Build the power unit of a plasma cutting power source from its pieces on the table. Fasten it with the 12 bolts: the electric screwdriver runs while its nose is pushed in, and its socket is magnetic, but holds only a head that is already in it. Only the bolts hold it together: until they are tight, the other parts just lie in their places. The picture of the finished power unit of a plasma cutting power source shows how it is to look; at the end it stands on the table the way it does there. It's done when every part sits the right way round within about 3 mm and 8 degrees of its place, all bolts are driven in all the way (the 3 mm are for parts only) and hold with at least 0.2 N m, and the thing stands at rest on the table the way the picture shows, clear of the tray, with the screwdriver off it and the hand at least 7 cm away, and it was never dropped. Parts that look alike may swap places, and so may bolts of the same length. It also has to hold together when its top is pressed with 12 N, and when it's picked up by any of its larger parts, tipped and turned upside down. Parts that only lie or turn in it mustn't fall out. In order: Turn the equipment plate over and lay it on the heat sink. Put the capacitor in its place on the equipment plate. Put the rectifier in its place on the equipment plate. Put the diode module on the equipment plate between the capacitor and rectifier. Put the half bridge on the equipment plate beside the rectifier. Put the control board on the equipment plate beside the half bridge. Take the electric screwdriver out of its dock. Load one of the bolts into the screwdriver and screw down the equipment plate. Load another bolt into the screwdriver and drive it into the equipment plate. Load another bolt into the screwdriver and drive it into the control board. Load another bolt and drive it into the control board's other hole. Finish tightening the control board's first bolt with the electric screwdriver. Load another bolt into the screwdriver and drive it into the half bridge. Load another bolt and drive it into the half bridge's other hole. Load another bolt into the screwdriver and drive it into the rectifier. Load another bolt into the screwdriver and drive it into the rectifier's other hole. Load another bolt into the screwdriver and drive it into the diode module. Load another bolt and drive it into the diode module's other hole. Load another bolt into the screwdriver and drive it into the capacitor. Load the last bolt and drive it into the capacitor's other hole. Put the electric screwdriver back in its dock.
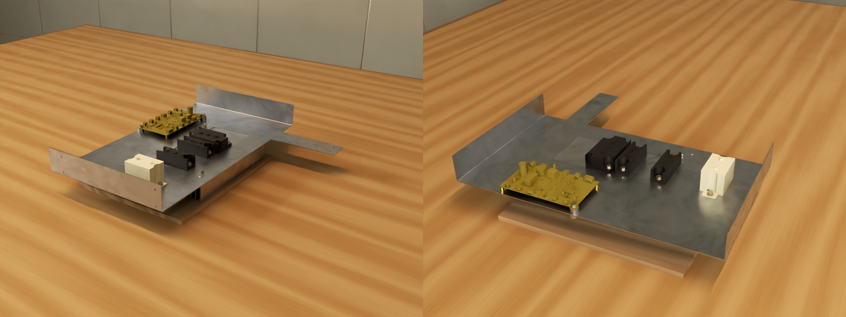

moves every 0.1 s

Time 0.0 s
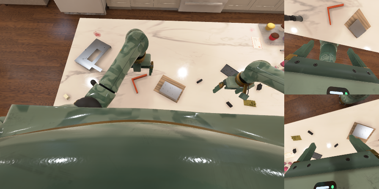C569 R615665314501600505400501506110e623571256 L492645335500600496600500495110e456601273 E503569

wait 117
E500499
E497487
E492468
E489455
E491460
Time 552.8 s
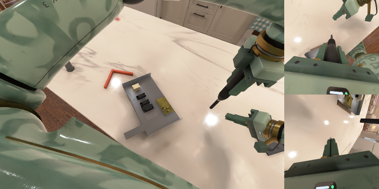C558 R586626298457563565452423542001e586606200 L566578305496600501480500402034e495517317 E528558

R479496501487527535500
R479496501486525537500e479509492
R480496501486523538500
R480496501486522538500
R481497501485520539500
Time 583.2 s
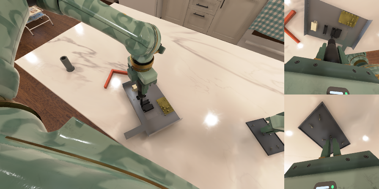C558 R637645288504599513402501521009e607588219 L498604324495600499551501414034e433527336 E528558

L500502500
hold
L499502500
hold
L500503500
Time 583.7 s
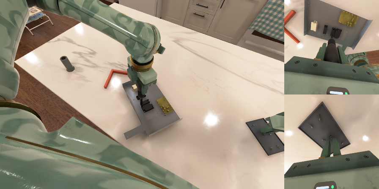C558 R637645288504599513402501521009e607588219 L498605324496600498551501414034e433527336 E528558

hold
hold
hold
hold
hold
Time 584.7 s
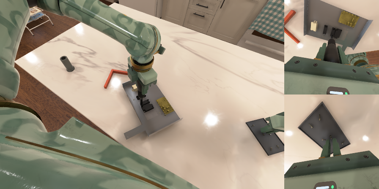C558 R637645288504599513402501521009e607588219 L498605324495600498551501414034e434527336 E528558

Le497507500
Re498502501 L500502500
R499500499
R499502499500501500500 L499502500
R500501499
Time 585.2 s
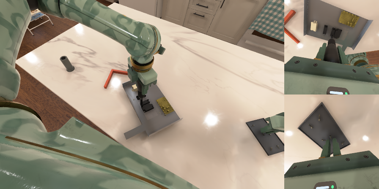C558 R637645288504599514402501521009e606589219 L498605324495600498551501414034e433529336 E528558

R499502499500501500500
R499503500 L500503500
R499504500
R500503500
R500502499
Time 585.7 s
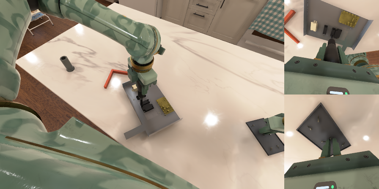C558 R637647288504599513402501522009e606589219 L498605324495600498551501414034e433529336 E528558

R500502499
hold
hold
R500500500500501500491 L500503500
hold
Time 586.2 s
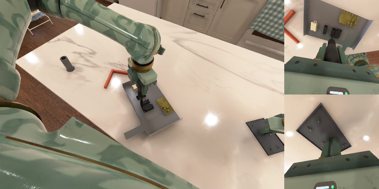C558 R637648288504599513403501523002e606589219 L498606324495600498551501414034e433529337 E528558

hold
hold
hold
hold
L499503500
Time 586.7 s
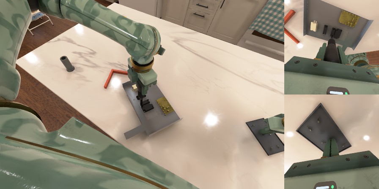C558 R637648288505599513403501523001e606589219 L498606324495600498552501414034e433529337 E528558

hold
L500502499
hold
hold
hold
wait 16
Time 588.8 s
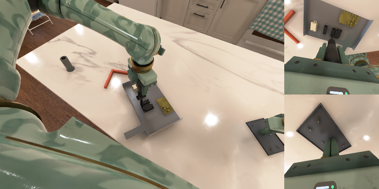C558 R637648288505599513403501523001e606589219 L498606324495600499551501414034e433529337 E528558

hold
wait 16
R499497500 L500501500
R499493500 L500498500
R496487501502503502500 L500493500
R490482502504509505500 L501487499
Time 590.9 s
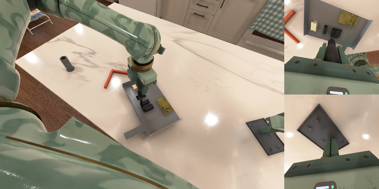C558 R635644288503599515404499526001e606589217 L498604324495600498551501414034e433529336 E528558

R480480502507518509500 L506478498500502500500
R470479504510525514500 L512475496500505499500
R464482506511530518500 L521475494500507499500
R460484507511534522500 L530477492500509500500
R459484507510534525500 L536478490500511500500
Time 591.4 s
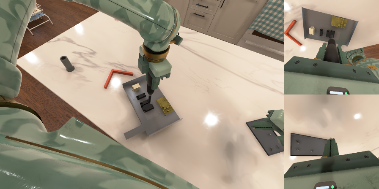C558 R617634290488592536435465568001e604593208 L509592321495600498540500408034e441521336 E528558

R459484507509533527500e483515481 L538479490500512500500
R458485507507532529500 L538480490500512499500
R458487507506530531500 L537482490500512499500
R457488507504529533500 L538484490500512499500
R459489506502526534500e471519487 L539487490500512500500
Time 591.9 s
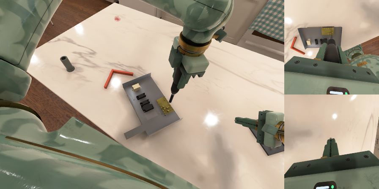C558 R593627295468574559509441580001e594601198 L531583315495600499518500402034e461517334 E528558

R458490506501524536500 L539489490500513500500
R460492506500522537500 L538490490501512499500
R460493505499520538500 L537492489501512499500
R460494504498517539500e461513492 L537493488500512499500
R463496504498514538500 L537494489500512499500
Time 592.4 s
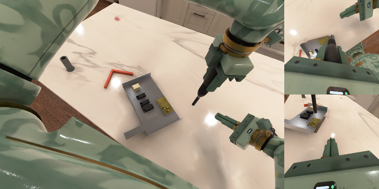C558 R571622298449545574571473565001e575610193 L552578309495600500495500400034e481517326 E528558

R467497504497511534500 L536495490500512499500
R476497502498507525500 L530499492500510499500
R485497501499504515500 L524503495500507499500
R493499500499501507500 L514507497501504499500
L506509499501502500500
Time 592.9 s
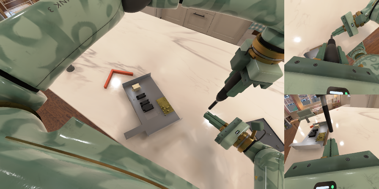C558 R563621299444529578581501558001e564612191 L566580306496600501480500402034e494522319 E528558

L501508500
L500505501
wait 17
R499499500
hold
hold
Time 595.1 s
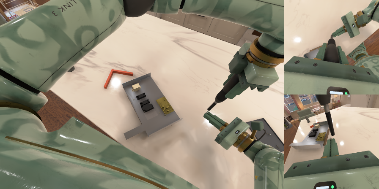C558 R562621300444529578581501558001e565612192 L566582306495600501480500402034e495523318 E528558

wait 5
L499499499
L498499498
L498500497
L497500496
L497501495
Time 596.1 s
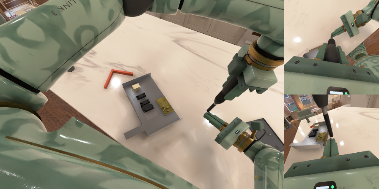C558 R562621300444529578581501558001e564612192 L565583305496600501480500402034e495523319 E528558

L498501496
L499501497
hold
L499500499
L499501500
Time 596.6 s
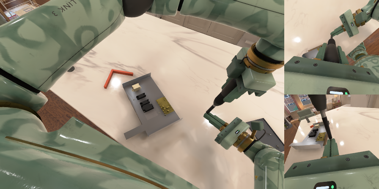C558 R562621300444529578581501558001e564612192 L565584304495600501480500402034e494524319 E528558

hold
L500500500
hold
hold
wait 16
L499499499500493499500
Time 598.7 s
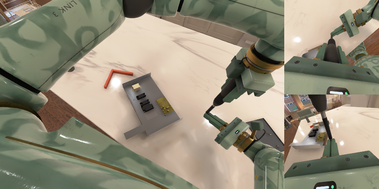C558 R562621300444529578581501558001e565612192 L565585304495600501482500402034e494524319 E528558

L499499499500483499500
L500499500500477500500
L500498500500476500500
L500498499500476500500
L500499499500476500500
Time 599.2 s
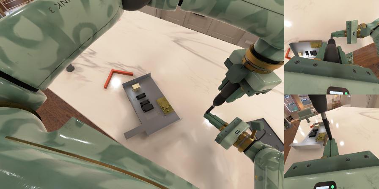C558 R562621300444529578581501558001e565612192 L564585304496600499524500403034e494520318 E528558

L500498499500476500500
L500498500500476499500
L499498500500476499500
L499498500500477500500
L499498500500477500500
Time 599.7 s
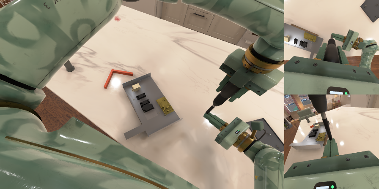C558 R562621300444529578581501558001e565612192 L562585304497600497564500424034e495516317 E528558

L500498499500476500500
L499498499500476500500
L499498500500476500500
L499498500500477500500
L500498500501477500500
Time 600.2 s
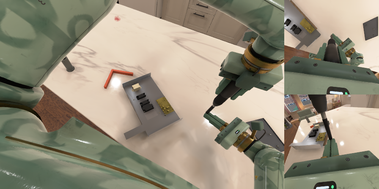C558 R562621300444529578581501558001e565612191 L561585303499600496592499460034e495512315 E528558

L500499499501484500500
L500499499500493500500
L499500500
hold
hold
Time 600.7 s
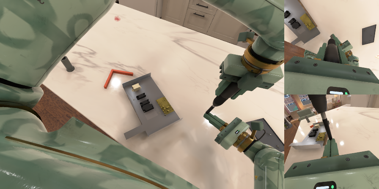C558 R562621300444529578581501558001e564612192 L561585303499600496595500470034e495511314 E528558

hold
hold
hold
hold
hold
hold
hold
hold
R500499499
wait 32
R500499500500500500515
R500499500500500500509
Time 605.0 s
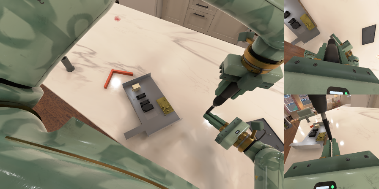C558 R563621300444529578581501558016e565612192 L561585303499600496595500470034e495511314 E528558

hold
R499500499
L500498499
L500496499
L499493500
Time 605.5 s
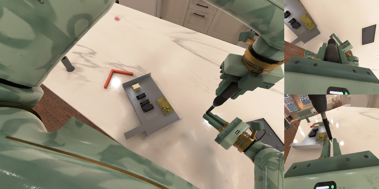C558 R562621299444529578581501558010e565612191 L561584303499600496595500470034e495511314 E528558

R500500499 L495490502500501500500
R501499498 L490487504500504500500
R504498495501500498500e499500498 L479488508500508500500
R508497493502499495500 L467491512500512500500
R514498493504496487500 L457496517500515500500
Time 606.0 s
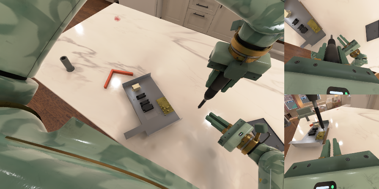C558 R565621297445531577580495559010e565612190 L550580308499600496590499456034e486507319 E528558

R521499493506492477500 L453501519500517501500
R527500494508488468500 L451505519500518501500
R529502495510485462500e526493506 L451508520500519501500
R529502496510482461500 L451512519500518501500
R529502496510480461500 L450515519500518501500
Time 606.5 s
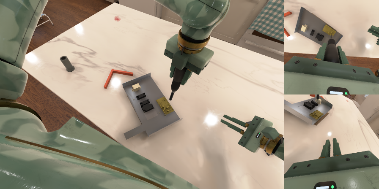C558 R580622294452553570541442571010e579608192 L525584319498600497571500429034e461510331 E528558

R530504496509478463500e526490510 L453517519500518501500
R532505496509476463500 L456520518500517501500
R532505497508474464500 L465522514500513501500
R531506497507472466500 L476523509500509501500
R532507496506470467500e521487515 L487521505500505501500
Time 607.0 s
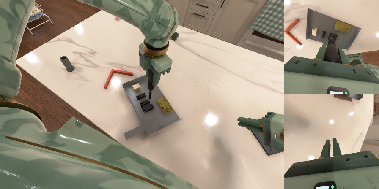C558 R598626292463572559460431560010e593602197 L507596328496600498551501414034e441520336 E528558

R532507496504469469500 L496517502
R532507496503467470500 L499512501
R532508496503466472500e515489517 L499506500
R532509496502464474500
R533511495501462475500 L500499499
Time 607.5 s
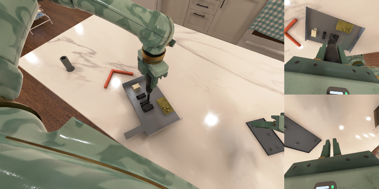C558 R618631290473587541407466510010e602595206 L506601328495600498551501414034e441524337 E528558

R532511494499462477500
R530511494498461479500e506491519
R529512495497459480500
R529513497496459482500
R527514497495463485500
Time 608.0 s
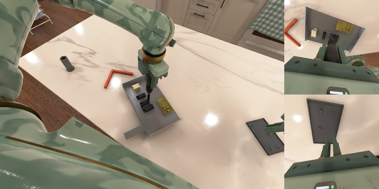C558 R635637289483597519420497440010e606589217 L507601328495600498551501414034e441524337 E528558

R524515497495467488500
R516515497496477492500
R508514498498487495500
R504511499
R501507500500499499500
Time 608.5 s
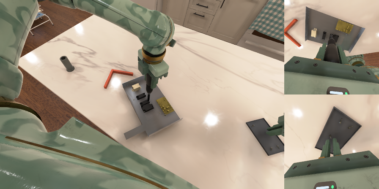C558 R641644289489599509441501419010e607586223 L507601328496600498551501414034e441524337 E528558

R500504500
hold
hold
hold
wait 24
L500500500
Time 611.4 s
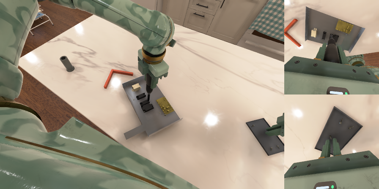C558 R641645289489599509441501419010e606587224 L507601328496600498551501414034e441524337 E528558

L500501500
L500501500
L500501500
hold
L500500499
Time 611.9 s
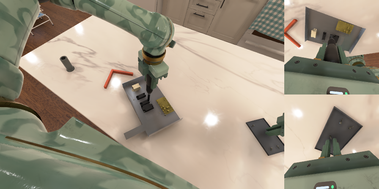C558 R641645289489599509441501419010e606587223 L507602328496600498551501414034e441525337 E528558

L500500499
L499501499
L499501499
hold
L500500500
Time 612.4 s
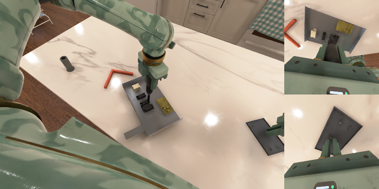C558 R641645289489599509441501419010e606587224 L507603328496600498551501414034e441526337 E528558

L500501500
hold
L500500499
L500500499
L500501500
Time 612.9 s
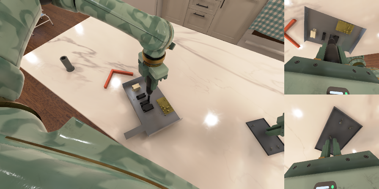C558 R641645289489599509441501419010e606587224 L507604328495600498551501414034e441526337 E528558

hold
L499500500
hold
hold
hold
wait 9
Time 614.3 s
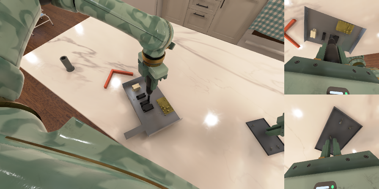C558 R641645289489599509441501419010e606587224 L507604328496600498551500414034e441526337 E528558

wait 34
L500501500
L500502500
hold
L499502500
hold
L500502500
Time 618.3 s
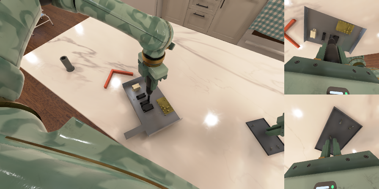C558 R641645289489599509441501419010e606587224 L507604328496600498551500414034e441526337 E528558

L500502500
hold
L499503500
hold
hold
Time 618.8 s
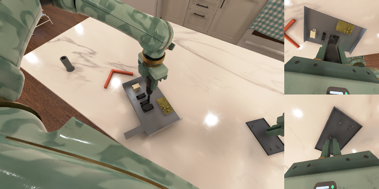C558 R641645289489599509441501419010e606587224 L507605328496600498551500414034e441527337 E528558

hold
hold
hold
hold
L500503500
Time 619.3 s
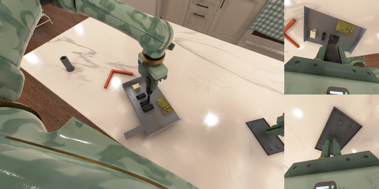C558 R641645289489599509441501419010e606587224 L507605328496600498551500414034e441527337 E528558

hold
hold
hold
hold
Le498506500
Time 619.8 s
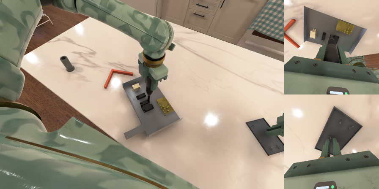C558 R641645289489599509441501419010e606587224 L507605328495600498551501414034e442527337 E528558

Re499501500
hold
R500501499 L499503500
R501501499
R501503499
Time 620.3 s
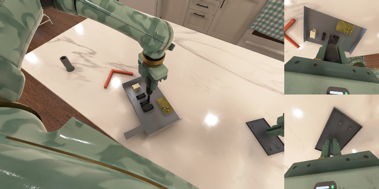C558 R642645289489599509441501419010e606587224 L507605328496600498551501414034e441528337 E528558

R500504500
R500503500
R499503500 L500503500
R499503500
R500502500
